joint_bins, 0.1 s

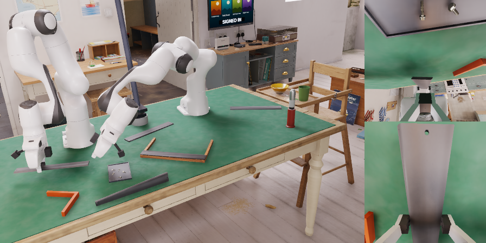R joints -83 12 29 162 -40 6 -82, 317 -604 58, 5 -2 -100, -92 40 -6, 46. L joints 47 63 24 69 25 27 98, 413 -392 91, -20 -62 -76, 91 -40 9, 0. Camera 1823 -744 797, -81 45 -38, 51 86 -5

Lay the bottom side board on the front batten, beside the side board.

130 128 127 128 127 128 129 136 127 127 129 130 128 127 127 11
